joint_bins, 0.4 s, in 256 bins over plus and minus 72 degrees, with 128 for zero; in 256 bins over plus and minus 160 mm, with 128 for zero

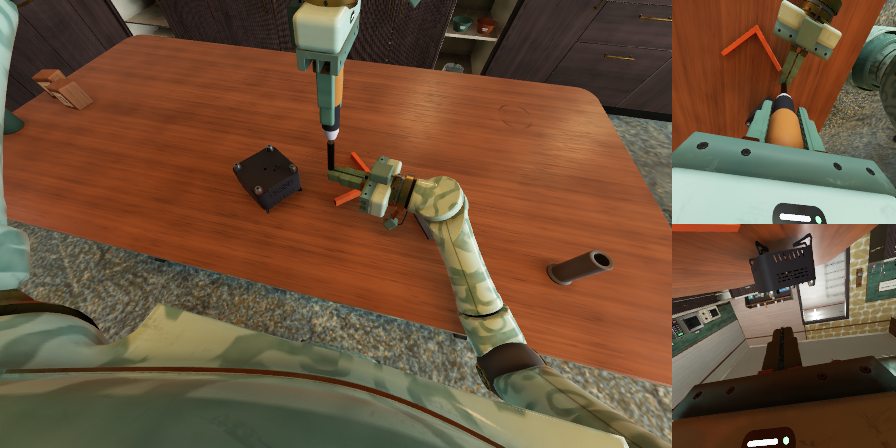R joints 32 6 -31 103 -118 62 110, 487 95 135, 17 98 -8, -99 17 0, 3. L joints 126 28 -93 98 150 -117 20, 489 101 277, 0 1 -100, -100 0 0, 34. Torso joints 226. Base. Head 14 60. Camera 181 16 482, 48 12 -87, 24 -97 0

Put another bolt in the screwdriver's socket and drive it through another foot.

128 128 128 128 127 128 128 56 128 128 128 128 128 128 128 1 128 128 128 128 128 128
